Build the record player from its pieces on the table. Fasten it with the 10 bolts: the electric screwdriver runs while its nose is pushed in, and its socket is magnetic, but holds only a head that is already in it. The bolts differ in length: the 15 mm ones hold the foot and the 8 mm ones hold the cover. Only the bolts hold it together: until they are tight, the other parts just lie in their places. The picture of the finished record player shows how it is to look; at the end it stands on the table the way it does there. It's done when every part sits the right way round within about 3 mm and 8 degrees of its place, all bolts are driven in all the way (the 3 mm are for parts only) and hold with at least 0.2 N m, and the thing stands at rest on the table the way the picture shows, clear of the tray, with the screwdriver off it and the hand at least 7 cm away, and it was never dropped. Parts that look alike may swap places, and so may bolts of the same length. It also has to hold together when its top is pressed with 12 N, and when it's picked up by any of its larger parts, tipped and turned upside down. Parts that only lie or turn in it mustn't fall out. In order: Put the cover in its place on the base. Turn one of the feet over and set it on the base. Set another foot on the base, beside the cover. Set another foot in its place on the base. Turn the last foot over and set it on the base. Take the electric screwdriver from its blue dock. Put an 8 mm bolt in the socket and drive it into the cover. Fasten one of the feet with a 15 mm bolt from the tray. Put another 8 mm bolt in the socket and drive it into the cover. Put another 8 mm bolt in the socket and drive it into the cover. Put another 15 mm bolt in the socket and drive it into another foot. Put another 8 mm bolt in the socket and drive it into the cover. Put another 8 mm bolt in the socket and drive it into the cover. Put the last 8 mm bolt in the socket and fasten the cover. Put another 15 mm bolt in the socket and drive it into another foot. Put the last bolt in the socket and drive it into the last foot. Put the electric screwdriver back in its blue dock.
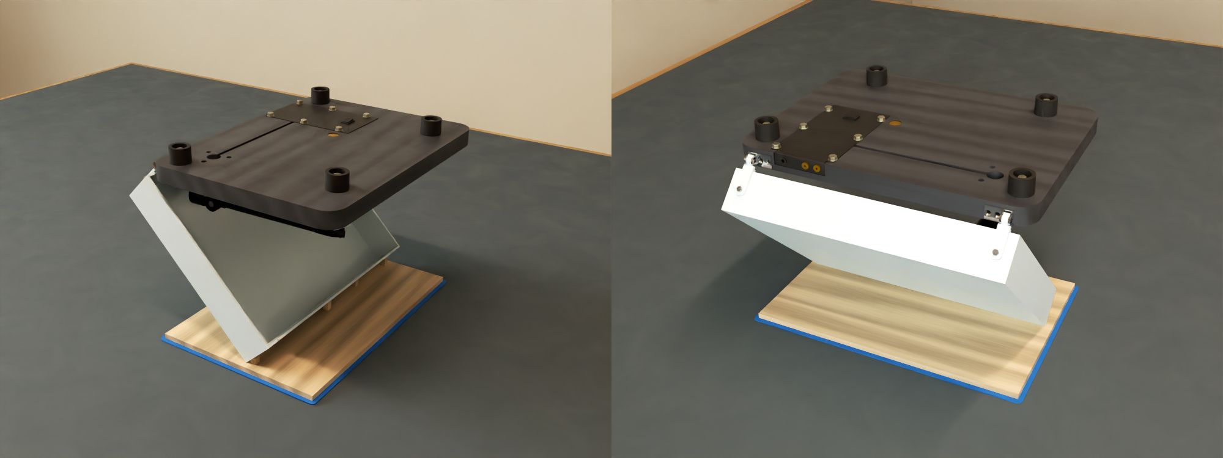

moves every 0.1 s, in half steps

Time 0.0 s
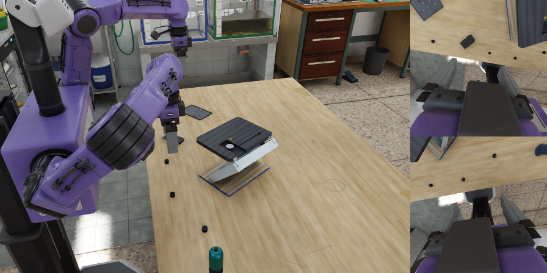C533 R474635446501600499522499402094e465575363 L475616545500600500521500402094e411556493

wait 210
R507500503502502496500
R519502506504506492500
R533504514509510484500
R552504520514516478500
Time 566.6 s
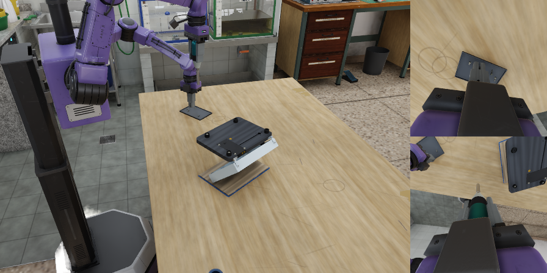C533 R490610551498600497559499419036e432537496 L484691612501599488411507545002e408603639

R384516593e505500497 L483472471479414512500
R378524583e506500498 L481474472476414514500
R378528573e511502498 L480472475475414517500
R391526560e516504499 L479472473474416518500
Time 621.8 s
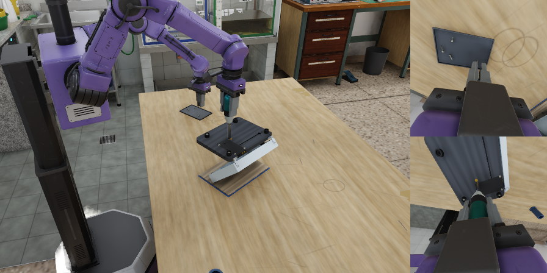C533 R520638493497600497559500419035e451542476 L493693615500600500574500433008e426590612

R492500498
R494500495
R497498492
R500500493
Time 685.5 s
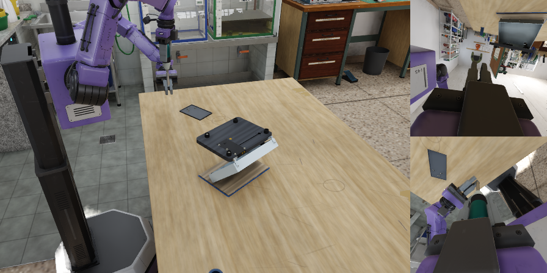C533 R459617571491600501475499403035e435538495 L459652572518522404598499518010e388593651

hold
hold
hold
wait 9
R502496496 L499502503
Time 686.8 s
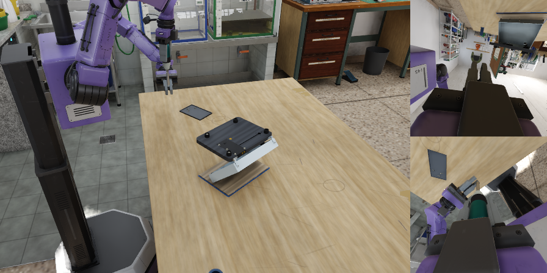C533 R459617571491600501475499403035e435538495 L459652572518522404598499518010e388593651

R508496490500498500500 L498504508
R521498474500492500500 L495508518502500499500
R537500451500486500500 L494514531504500499500
R556504426500478500500e534498443 L495522539513498498503
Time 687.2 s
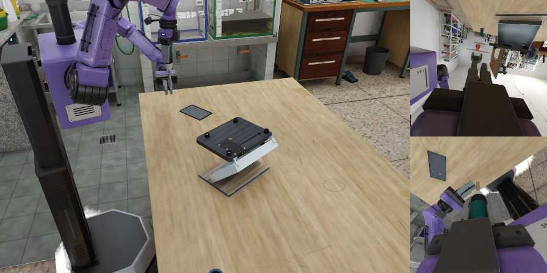C533 R463617567491600501479499402035e436537492 L459654575518523404598499518010e387593651

R572508403499472498500 L500528546528498498503
R583512390499468498500 L505534547544498494503
R587516383499466498500e548510414 L513536547561500490495
R591518382500466500500 L518538551573502487500
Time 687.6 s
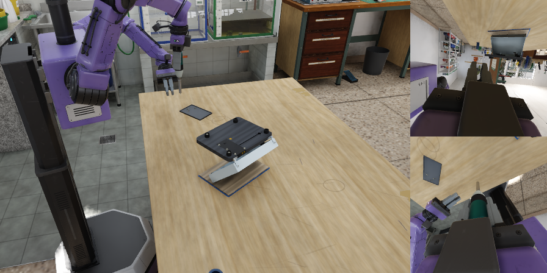C533 R475619551492600500495499400035e442538481 L460659581520543412598492518005e386588651

R595518380500464500500 L525542558579504485500
R598516380500464500500 L531544566582506483500
R598514380499464498500 L536550575584510481500
R598514380499464498500e540534420 L540552584583516480500
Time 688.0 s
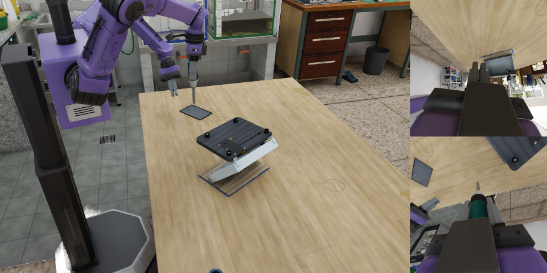C533 R489621533492600499514500401035e449541468 L464666591522574436597477508006e390574644

R598514380499464498500 L540554591584520481500
R598514380499464498500 L544556596582524483500
R598512380497464499500e534544429 L546556599582528485500
R595512380497464499500 L551556603580532486500
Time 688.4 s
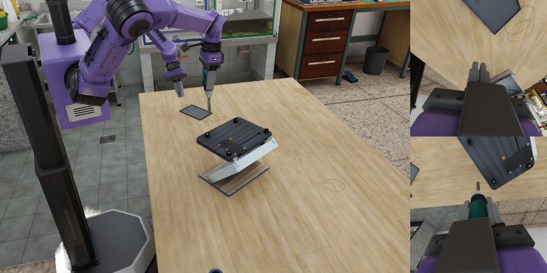C533 R504624515493600497533500405035e454547456 L470675605524592469594470484006e400565631

R592510379498464501500 L553556607580534489500
R590512380500466500500 L553556609580536494500
R588512384500466500500e524550447 L555558613580538496500
R582516396500470500500 L554556608575538500500
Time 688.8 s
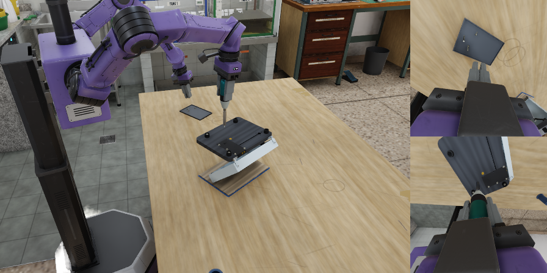C533 R518626497493600496549500413035e459554447 L478684622525597504587479456006e414564615

R568520412497474499500 L554550601570536503500
R549522437497480499500 L547540584557530505500
R530518463 L536530563544524504500
R514512481 L523520540528516502500
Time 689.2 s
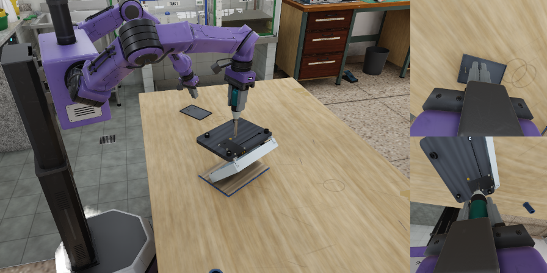C533 R526630487493600495558500419035e462560443 L486690634525593528579497439006e424573601

L510512522
hold
hold
hold
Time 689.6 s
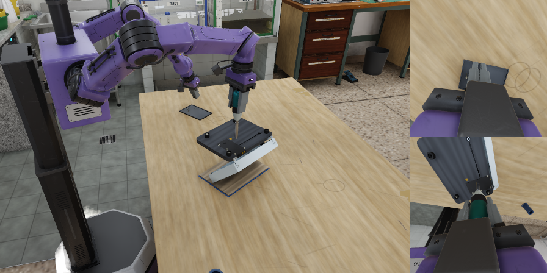C533 R526630487494600494558499419035e462560443 L487691636526591531577500437006e426576598

hold
hold
hold
hold
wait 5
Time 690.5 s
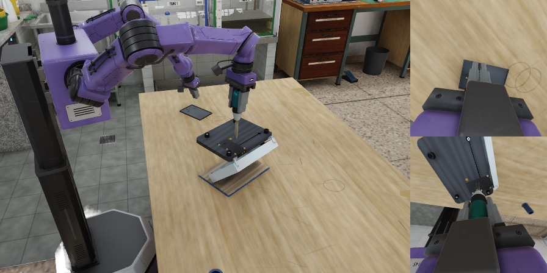C533 R526630487494600494558499419035e462560443 L486691636526591531578500437006e426576598

hold
hold
hold
hold
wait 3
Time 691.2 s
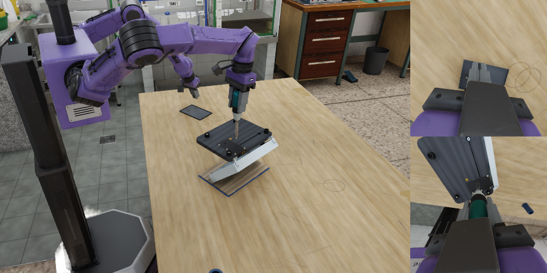C533 R526630487494600494558499419035e462560443 L486691636526591531578500437006e426576598

hold
hold
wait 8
R500502500
R500506500
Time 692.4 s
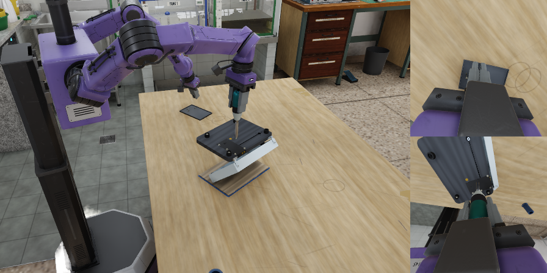C533 R526630487494600494558499419035e462560443 L486691636526591531578500437006e426576598

R498514501
R498520501 L500500500
R498522501
R500518500
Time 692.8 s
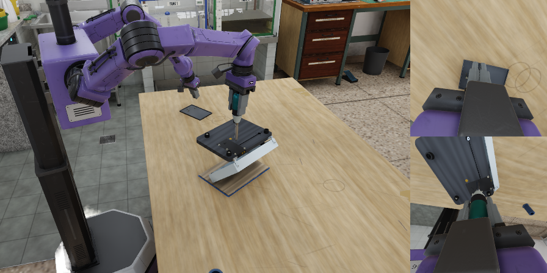C533 R526633487493600494558499419035e463561443 L487691636526591531578500437006e426576598

R500512500
hold
hold
hold
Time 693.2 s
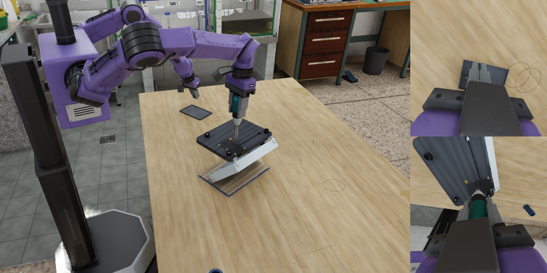C533 R526635487494600494558499419035e463561443 L487691636526591531578500437006e426576598

R498498501
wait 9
R499498498
R499502498
R501504497
R501506497
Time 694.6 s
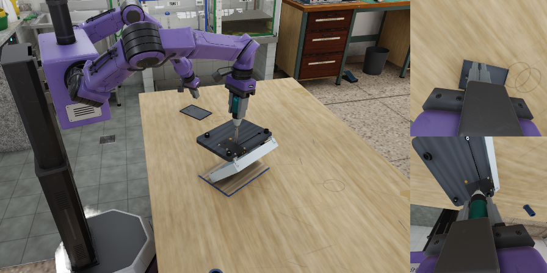C533 R526636486494600494558499419035e463562442 L487691636526591531578500437006e426576598

R500506500e503510493
R500506500
R498506501
R500504500
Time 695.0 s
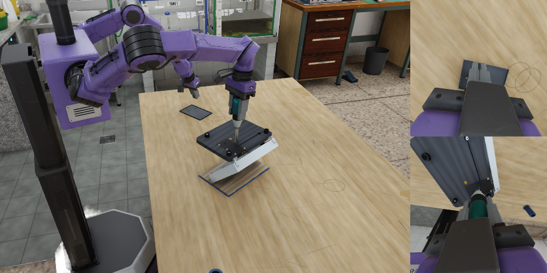C533 R526637486494600494558499419035e464563442 L487691636526591531578500437006e426576598

R500504500
R498498501
hold
hold
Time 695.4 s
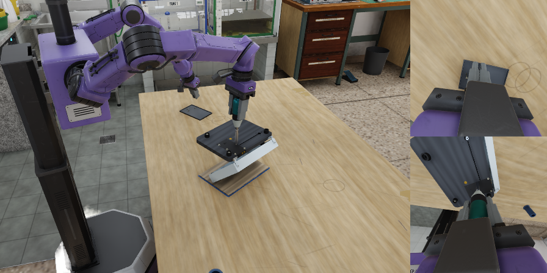C533 R526637486494600494558499419035e464563442 L487691636526591531578500437006e426576598

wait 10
R500498500
R501498502
R503500501
R501500502
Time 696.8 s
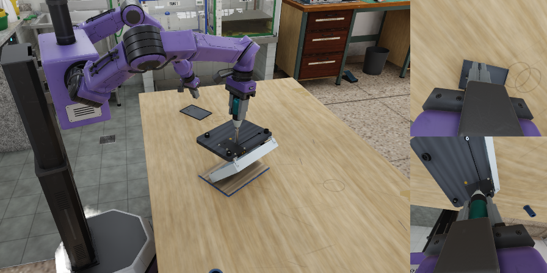C533 R527637487494600494558499419035e464563442 L487691636526591531578500437006e426576598

hold
R498502501
hold
R497502499
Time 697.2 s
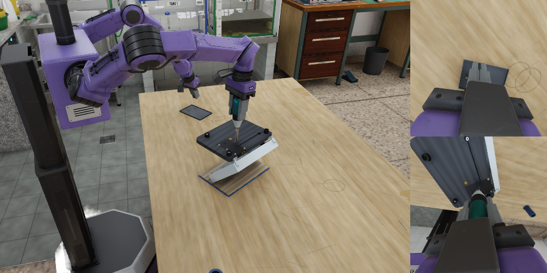C533 R526637487494600494558499419035e464563442 L486691636526591531578500437006e426576598

hold
R501502497
hold
R502502499
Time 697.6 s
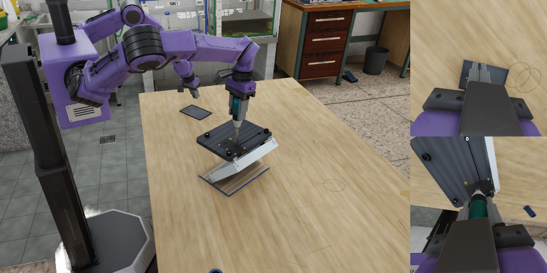C533 R527637486494600495558499419035e464563442 L486691636526591531578500437006e426576598

R503500501
R501500502
R499502503
hold
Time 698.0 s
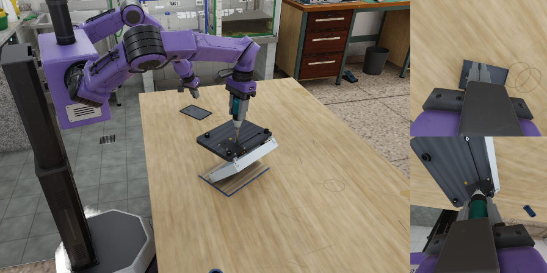C533 R527637487493600494558499419035e464563442 L486691636526591531578500437006e426576598

R498500501
R499500498
hold
hold
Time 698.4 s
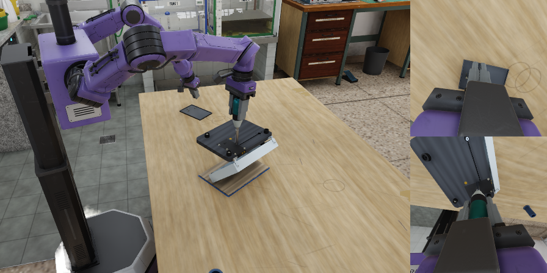C533 R527637487494600495558499419035e464563442 L487691636526591531578500437006e426576598

hold
hold
hold
Re475422587
hold
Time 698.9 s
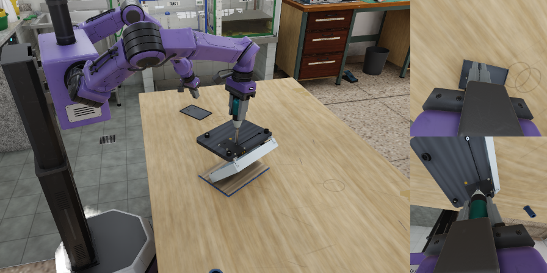C533 R526638487494600495559500419035e463562443 L487691636526591531578500437006e426576598

R500498500500500500500
hold
hold
hold
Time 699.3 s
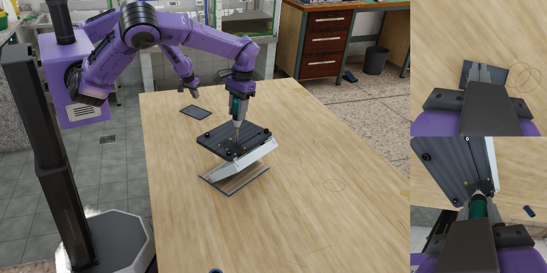C533 R527637487494600494559499419035e461553453 L486691636526591531578500437006e426576598

hold
hold
R498504501
R500506500
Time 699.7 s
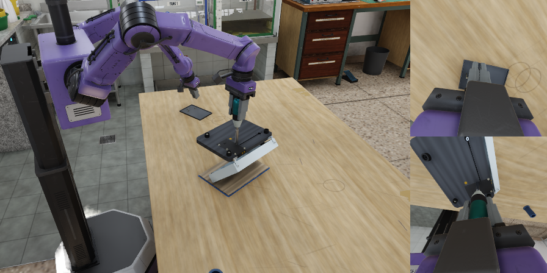C533 R526637487494600494559499419035e461553453 L486691636526591531578500437006e426576598

R500508500
hold
hold
R500506500
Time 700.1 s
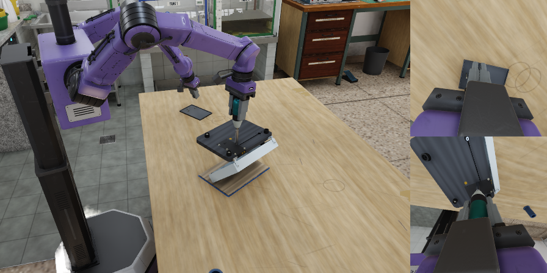C533 R526638487494600495559499419035e461553453 L486691636526591531578500437006e426576598

R500508500
hold
R500508500
R500508500
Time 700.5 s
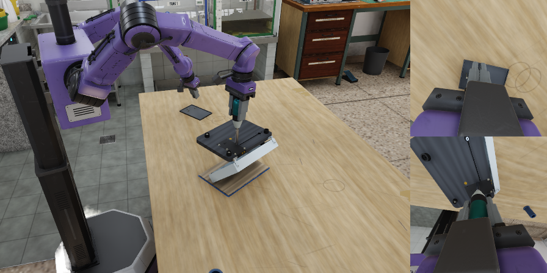C533 R526638487494600495559499419035e461553453 L486691636526591531578500437006e426576598

R500508500
R500508500
R500508500
R500510500
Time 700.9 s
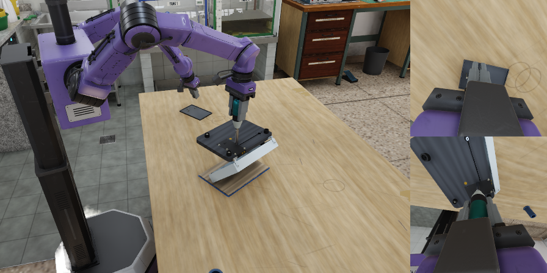C533 R526638487494600495559499419035e461553453 L486691636526591531578500437006e426576598

hold
R500508500
hold
R500508500
